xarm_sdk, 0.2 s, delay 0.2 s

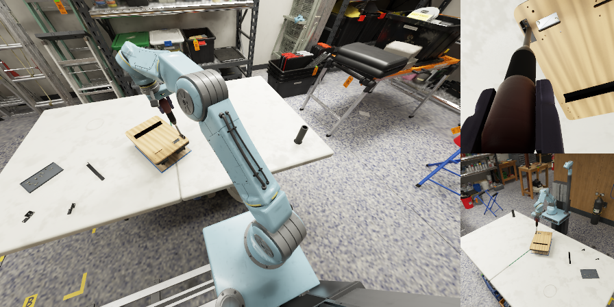R 621 241 280, -3 -13 -99, -28 95 -11, 34. Base. Camera 11 159 673, 59 -21 -78, -34 -94 0
arm.set_servo_cartesian([621.4, 240.9, 280.5, -173.5, -3.8, -164.2])
arm.set_gripper_position(399)
base.move(0.0, 0.0, 0.0)

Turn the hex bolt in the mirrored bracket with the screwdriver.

arm.set_servo_cartesian([633.8, 241.2, 279.3, -174.5, 1.7, -203.6])
arm.set_gripper_position(295)
